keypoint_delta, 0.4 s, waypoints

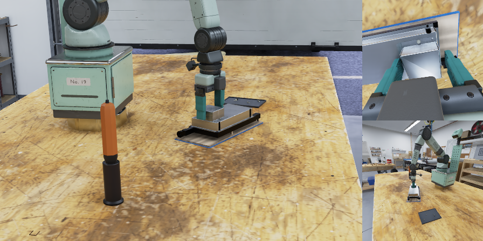R 77 492 1653, -1 100 0, -63 -1 -77, 80. Camera 570, -1 30 95, 100 2 0

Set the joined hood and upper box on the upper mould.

R499500500478499467528500529
